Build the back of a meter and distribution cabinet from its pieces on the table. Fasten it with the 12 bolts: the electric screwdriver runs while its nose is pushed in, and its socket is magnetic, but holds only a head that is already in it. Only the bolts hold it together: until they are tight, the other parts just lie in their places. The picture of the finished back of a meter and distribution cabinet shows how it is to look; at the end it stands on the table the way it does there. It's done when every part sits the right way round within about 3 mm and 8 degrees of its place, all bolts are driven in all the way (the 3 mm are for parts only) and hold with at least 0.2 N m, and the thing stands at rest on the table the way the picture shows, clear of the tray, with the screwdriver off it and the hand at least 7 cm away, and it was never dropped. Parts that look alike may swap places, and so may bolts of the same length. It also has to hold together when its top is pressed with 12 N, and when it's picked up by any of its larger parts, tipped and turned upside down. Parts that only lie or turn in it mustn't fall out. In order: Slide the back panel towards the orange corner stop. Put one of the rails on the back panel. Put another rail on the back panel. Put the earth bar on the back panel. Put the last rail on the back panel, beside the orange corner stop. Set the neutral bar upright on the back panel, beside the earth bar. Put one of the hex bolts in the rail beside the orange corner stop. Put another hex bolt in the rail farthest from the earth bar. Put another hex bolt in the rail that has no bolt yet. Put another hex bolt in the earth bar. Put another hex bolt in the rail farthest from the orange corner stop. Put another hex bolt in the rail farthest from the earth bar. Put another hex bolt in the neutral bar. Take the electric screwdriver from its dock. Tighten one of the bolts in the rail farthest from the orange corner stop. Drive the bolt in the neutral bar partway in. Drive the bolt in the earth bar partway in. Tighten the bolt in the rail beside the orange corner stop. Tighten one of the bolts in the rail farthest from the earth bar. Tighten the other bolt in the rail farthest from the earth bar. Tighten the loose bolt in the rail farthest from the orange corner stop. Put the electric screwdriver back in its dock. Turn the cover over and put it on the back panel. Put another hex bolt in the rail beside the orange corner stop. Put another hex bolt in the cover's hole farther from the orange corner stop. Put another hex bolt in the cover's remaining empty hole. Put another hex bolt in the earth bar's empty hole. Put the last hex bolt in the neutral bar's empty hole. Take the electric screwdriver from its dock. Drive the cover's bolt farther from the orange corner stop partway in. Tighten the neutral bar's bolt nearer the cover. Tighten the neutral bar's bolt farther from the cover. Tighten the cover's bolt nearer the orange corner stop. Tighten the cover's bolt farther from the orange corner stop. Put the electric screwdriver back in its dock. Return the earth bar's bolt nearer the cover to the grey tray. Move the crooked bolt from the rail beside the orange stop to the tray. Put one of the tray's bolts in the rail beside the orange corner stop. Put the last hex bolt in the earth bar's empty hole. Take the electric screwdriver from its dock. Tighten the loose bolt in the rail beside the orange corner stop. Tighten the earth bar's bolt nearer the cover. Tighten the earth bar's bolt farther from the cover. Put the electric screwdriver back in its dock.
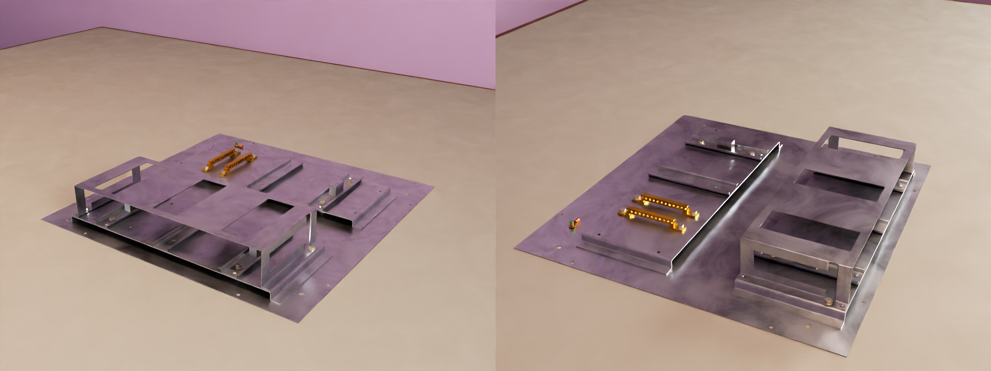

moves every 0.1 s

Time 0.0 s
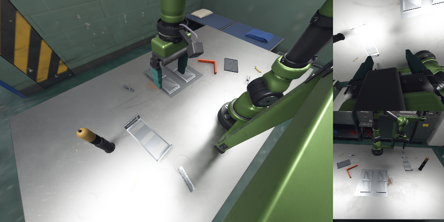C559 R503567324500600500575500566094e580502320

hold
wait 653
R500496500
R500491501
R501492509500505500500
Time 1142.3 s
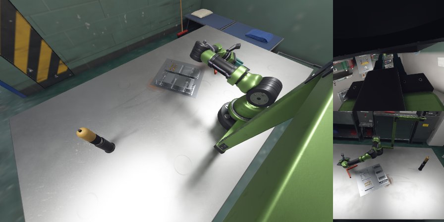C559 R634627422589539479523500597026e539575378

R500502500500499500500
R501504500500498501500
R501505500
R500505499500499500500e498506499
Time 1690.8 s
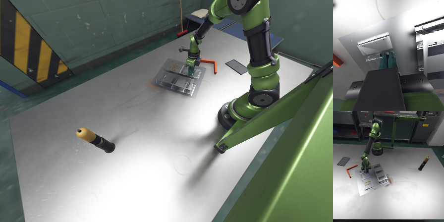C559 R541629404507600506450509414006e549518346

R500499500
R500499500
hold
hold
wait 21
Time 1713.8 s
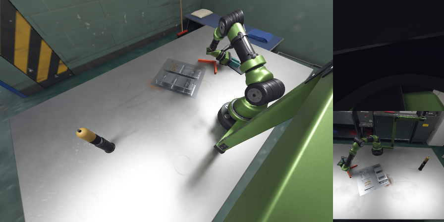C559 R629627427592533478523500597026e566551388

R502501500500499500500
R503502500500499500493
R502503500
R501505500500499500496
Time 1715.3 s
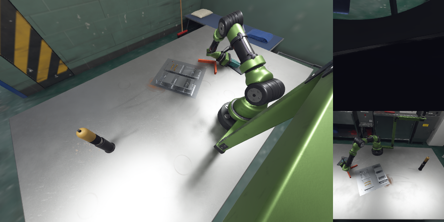C559 R630629427592532480521500598009e566551388

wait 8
R500500500500500500497
hold
hold
hold
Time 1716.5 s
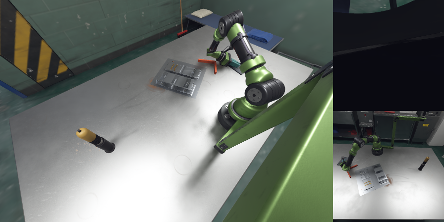C559 R630628427592533480521500598005e566551388

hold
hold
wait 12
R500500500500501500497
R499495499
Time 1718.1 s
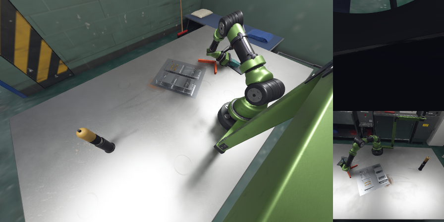C559 R630628427592533479522500598005e566551388

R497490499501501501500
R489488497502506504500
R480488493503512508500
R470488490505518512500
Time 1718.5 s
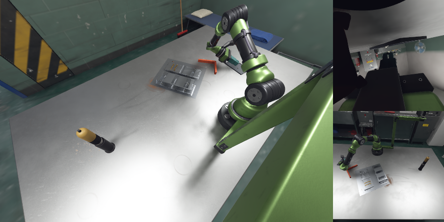C559 R624623424586541469534499594005e567546386

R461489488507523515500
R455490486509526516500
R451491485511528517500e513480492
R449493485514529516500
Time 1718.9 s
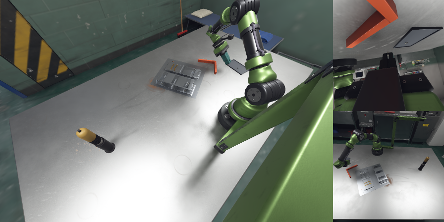C559 R603618418556566450568498573005e571539383

R448494484515529514500
R448496484516529512500
R449498485518529511500
R451501486520529509500
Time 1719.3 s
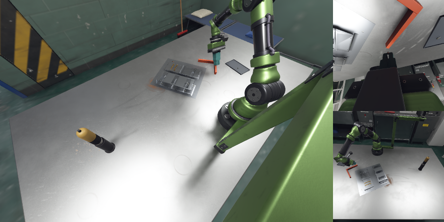C559 R580617412520586454593498536005e574527375

R451502486520529507500
R450504486520529504500
R450505486520529502500
R453508486520527500500
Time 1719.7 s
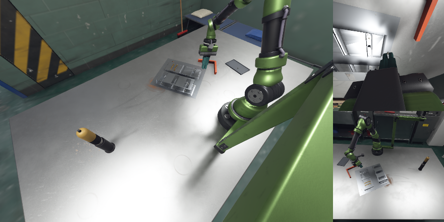C559 R558619405500598479600498493005e572515360

R456510487518525498500
R463510489515522498500
R471509492512517498500
R482509495508511498500
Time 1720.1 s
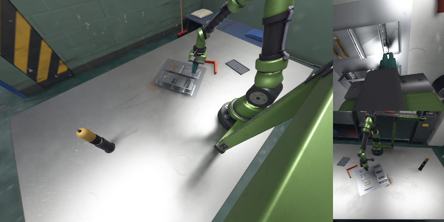C559 R543624401501600500593499464005e565512350

R491510498504505499500
R497508499501502500500
hold
hold
hold
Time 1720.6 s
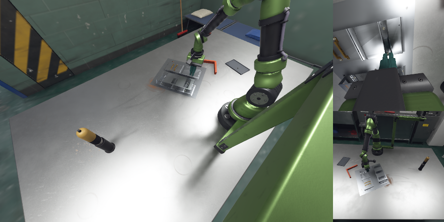C559 R542626400501600502592500461005e562513349

hold
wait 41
R501502500
R501504500
R500505499
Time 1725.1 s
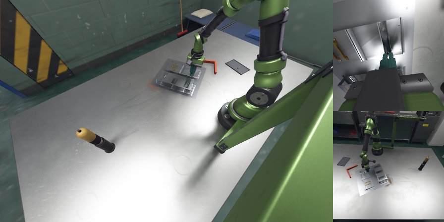C559 R542627400501600502592500461005e562513350

R500504500
R500502500
hold
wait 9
R500501500
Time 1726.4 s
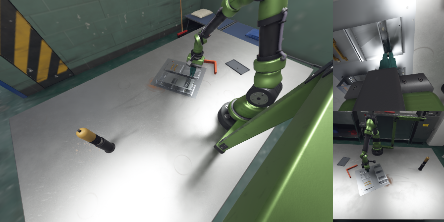C559 R542628400501600502592500461005e561513350

R500502500
R500502500
hold
R500501500
hold
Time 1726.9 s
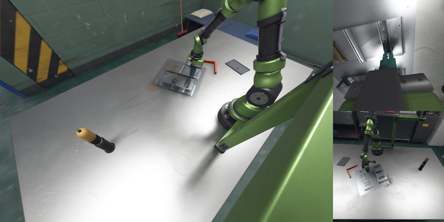C559 R542629400501600502592500461005e561514351

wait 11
R501501500
hold
R500502500
R499502500
hold
hold
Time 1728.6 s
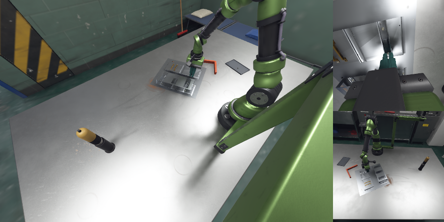C559 R542629400501600502592500461005e561514351

R500502499
hold
R501502499
R501501500500500500500
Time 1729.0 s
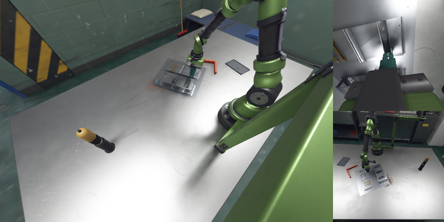C559 R542629400501600502592500461005e561514351

hold
R500501500
hold
hold
hold
hold
hold
hold
hold
hold
hold
hold
hold
R501501500
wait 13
R500501499
hold
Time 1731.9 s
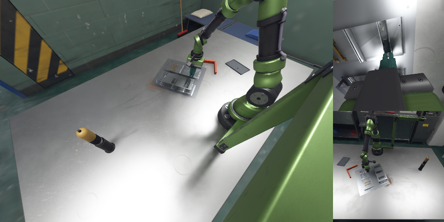C559 R542629400501600503592500461005e561513351

R500500499
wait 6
R500500499499500500515
R500500499499500500511
hold
hold
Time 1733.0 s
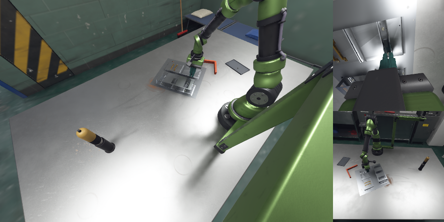C559 R542629400501600502592500461010e561514351

hold
hold
hold
R500499501
R500498500
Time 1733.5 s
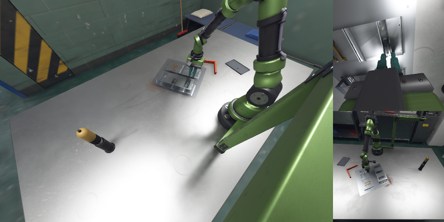C559 R542629400501600502592500461016e561514351

R500496500
R500495500500500500511
R500495501
R500496501
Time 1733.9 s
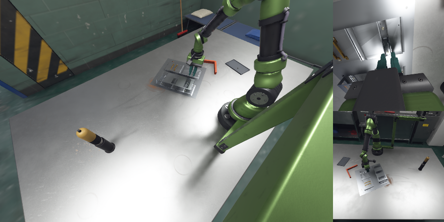C559 R542627400501600502592500461016e562513350

hold
hold
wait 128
R501497500500499500500
R503494500499498500500
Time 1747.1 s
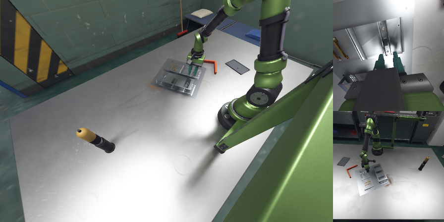C559 R542626400501600502592500462027e562512349

R508492503497493500500
R515492505494486501500
R523492506491480501500
R528492508489474501500
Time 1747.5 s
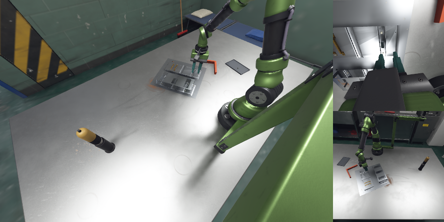C559 R549622402501600494598498481027e567512352

R532492508487470501500
R534493509486469499500
R535494509487468497500
R535494509487468496500
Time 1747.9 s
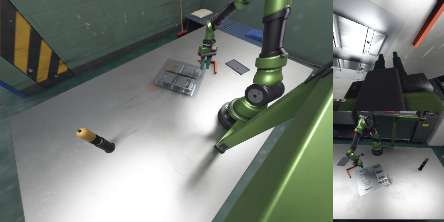C559 R564619406509597476596498528027e572515361

R536495509487468494500
R536497510488468493500
R536498509489467491500
R536499508490467490500
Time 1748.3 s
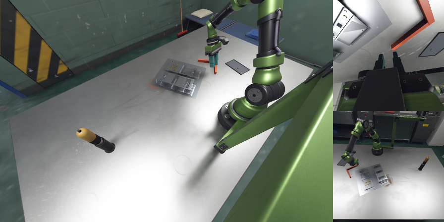C559 R580617410534589468571498570027e572520367

R536500508492468489500
R536500508494468488500
R535501508495468487500
R534502509496468486500
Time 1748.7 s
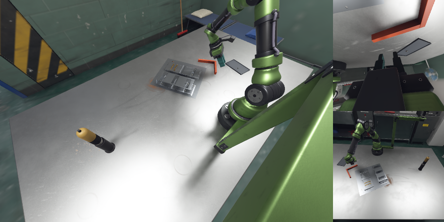C559 R596617414561577483529498596027e570520367

R536503510498468486500
R536503511501468486500
R536504511503468486500
R535506511504468486500
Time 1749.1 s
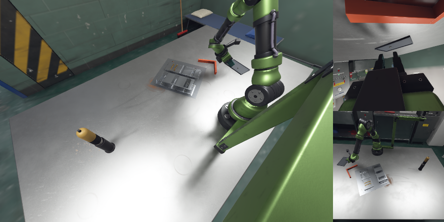C559 R612619419577561518479498598027e567520364

R530508509504472488500
R524508506504477492500
R521507505504480493500
R520507505504481493500
